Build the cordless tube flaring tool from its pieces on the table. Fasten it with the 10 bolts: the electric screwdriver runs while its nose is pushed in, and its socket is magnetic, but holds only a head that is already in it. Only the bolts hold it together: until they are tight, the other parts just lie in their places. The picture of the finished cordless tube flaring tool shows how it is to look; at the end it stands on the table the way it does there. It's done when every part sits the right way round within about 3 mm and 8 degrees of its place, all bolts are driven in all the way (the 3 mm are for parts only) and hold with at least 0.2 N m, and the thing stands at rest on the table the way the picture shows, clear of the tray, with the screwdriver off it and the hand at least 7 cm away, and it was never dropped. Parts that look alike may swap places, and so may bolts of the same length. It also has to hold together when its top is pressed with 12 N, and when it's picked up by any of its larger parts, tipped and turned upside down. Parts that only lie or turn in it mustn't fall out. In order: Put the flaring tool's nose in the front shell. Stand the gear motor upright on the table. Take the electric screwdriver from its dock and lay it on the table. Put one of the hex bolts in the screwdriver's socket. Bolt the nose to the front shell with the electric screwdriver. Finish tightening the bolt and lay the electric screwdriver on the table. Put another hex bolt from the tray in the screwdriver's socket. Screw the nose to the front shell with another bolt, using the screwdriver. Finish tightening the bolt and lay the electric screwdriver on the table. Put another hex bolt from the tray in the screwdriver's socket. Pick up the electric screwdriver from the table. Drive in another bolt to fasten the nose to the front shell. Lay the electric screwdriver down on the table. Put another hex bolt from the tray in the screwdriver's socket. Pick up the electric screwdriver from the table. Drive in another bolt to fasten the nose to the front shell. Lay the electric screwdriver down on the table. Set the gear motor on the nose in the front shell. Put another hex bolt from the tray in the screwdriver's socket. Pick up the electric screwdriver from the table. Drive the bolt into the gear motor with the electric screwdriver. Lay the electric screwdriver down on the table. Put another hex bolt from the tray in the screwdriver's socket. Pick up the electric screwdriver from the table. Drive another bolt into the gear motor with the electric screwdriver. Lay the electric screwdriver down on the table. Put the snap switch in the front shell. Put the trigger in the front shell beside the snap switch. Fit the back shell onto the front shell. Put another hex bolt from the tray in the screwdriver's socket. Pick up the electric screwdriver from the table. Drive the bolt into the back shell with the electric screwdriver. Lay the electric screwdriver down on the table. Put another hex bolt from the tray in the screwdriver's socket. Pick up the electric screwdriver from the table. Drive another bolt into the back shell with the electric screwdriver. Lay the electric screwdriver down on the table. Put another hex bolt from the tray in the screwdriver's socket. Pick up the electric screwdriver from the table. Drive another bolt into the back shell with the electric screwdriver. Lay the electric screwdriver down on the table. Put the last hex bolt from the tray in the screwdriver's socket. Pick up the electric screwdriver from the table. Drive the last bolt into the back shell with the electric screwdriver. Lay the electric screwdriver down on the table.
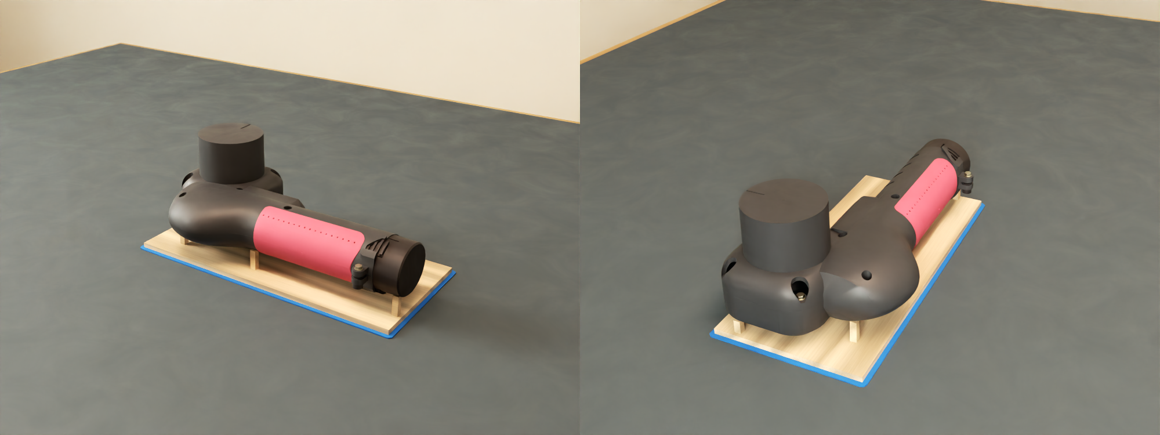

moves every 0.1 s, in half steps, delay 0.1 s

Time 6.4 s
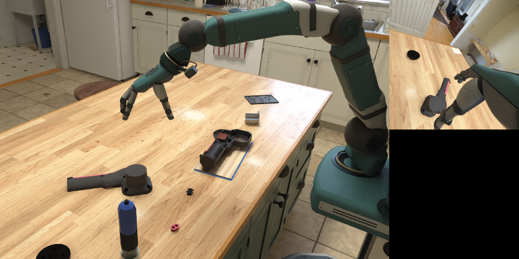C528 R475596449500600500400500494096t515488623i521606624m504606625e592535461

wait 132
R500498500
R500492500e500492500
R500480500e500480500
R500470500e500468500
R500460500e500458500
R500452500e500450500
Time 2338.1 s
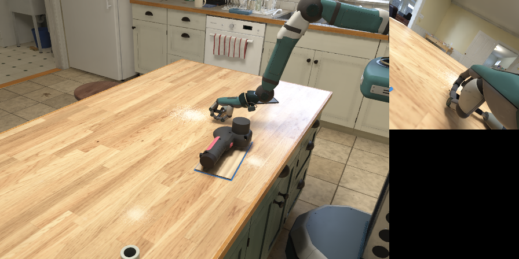C528 R530659573457590495415462536000t519539606i520552608m507545563e606539563

R500500502492502479500
R500500502492502477500
R498498502494502477500
R498498502494502477500
R498498502494502477500
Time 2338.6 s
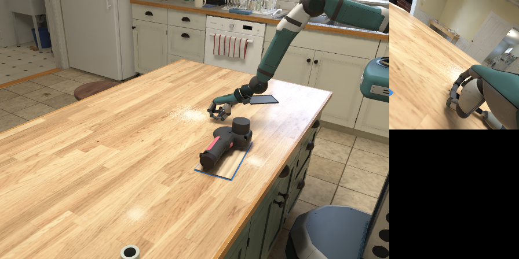C528 R530659573477597489410483540000t519539606i520552608m507545563e608534562

R498498502494502479500
R498498500494502479500
R500498500494502477500
R498500500494502477500
R496500502494502477500
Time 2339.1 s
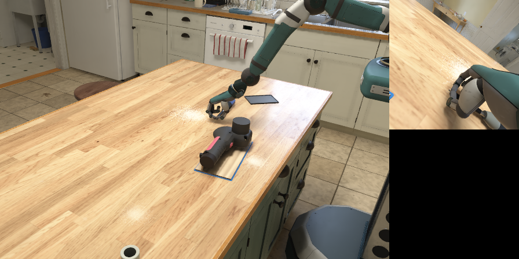C528 R531659573496599484409504542000t519539606i520552608m507545563e608533562

R496500504494502477500
R498498504494502479500
R500500502494502479500
R500502502494502477500
R500502500494502477500
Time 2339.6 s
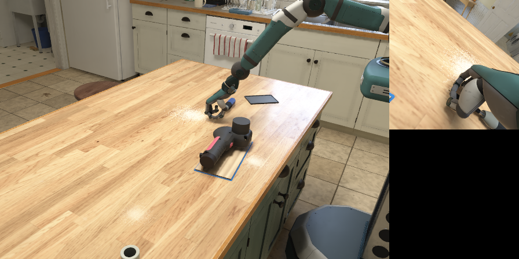C528 R531659573515596478413523543000t519539606i520552608m507545563e607537563

R500500500496500478500
R500500500496500480500t499504498
R500502500496502480500
R500502500497502486500
R500500502500500502500
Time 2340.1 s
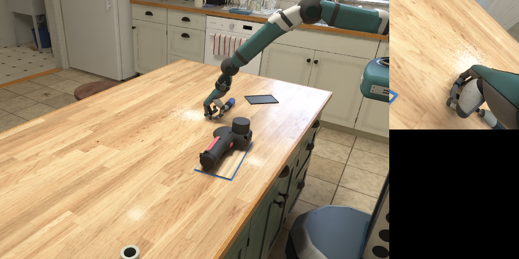C528 R531659573531591474419540543000t519539606i520552608m507545563e606542563

R502498502505498516500
R504498502506498525500
R504498502506500527500
R504498502506500527500
R504500500506498525500
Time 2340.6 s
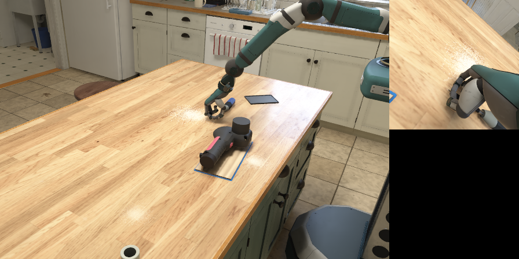C528 R531659573520595477415529543000t518539606i520552608m507545563e607537563

R504500500506498525500
R504500502506498525500
R502500502506498527500
R502500500508498527500t500504498
R502500500506498527500
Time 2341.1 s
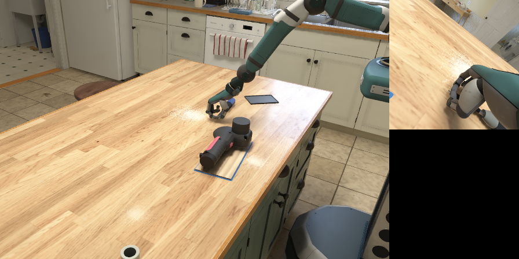C528 R531659573499598483410507543000t518539606i520552608m507545563e608533563

R504500498506498525500
R504500498508498525500
R504500498508496525500
R502500500508498525500
R502502500508498525500
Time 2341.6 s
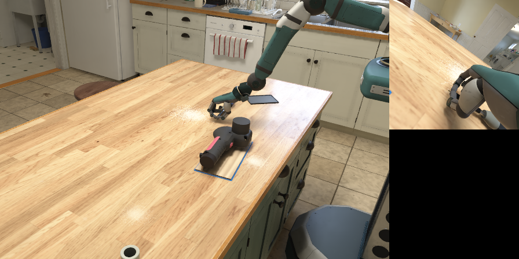C528 R531659574476596490410482540000t518539606i520552608m507545563e608535563

R502502500508498525500
R502502498508498525500
R502502498510498525500
R502502498508498523500
hold
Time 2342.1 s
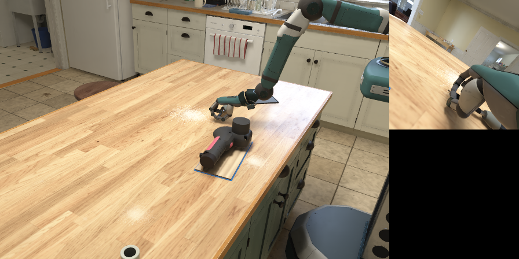C528 R531659574456589496416460536000t518539606i520551608m507545563e606541563

hold
hold
hold
hold
hold
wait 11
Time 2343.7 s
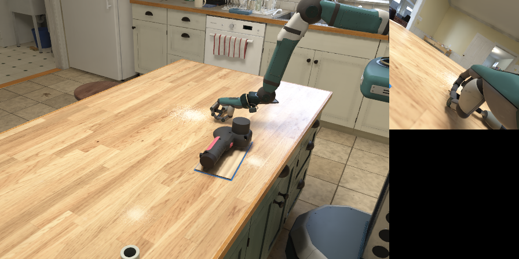C528 R531659574452588497417457536000t518539606i520551608m507545563e606541563

hold
hold
hold
hold
hold
hold
hold
hold
hold
hold
hold
hold
hold
hold
hold
hold
hold
hold
hold
hold
hold
hold
hold
hold
hold
Rt501504498
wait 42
R498500500499500494500
R498500502495500484500
R496500502494502477500
R498500502492502475500
R498498502490502475500
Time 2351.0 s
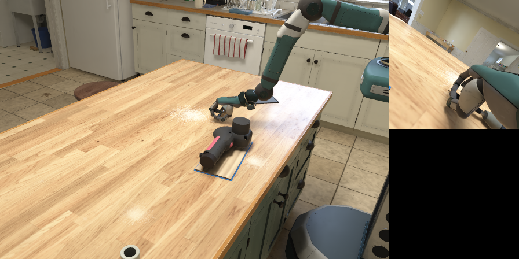C528 R530659574461592495414465537000t518539606i520551608m507545563e607538563

R498498502490504475500i500496497
R498498502490504473500
R500500502492502473500
R500500502497500488500
R500500502503498508500t500503499i500497498
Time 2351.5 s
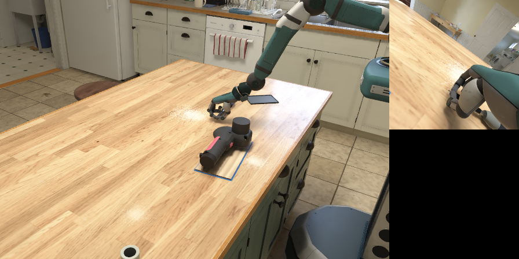C528 R531659574484598487409490541000t519539606i519552608m507545563e608533563

R500500502508498523500m500499501
R502500500509498529500m500499502
R504500500509498529500
R504500498509498529500
R502500498509498529500t500504498i501496497
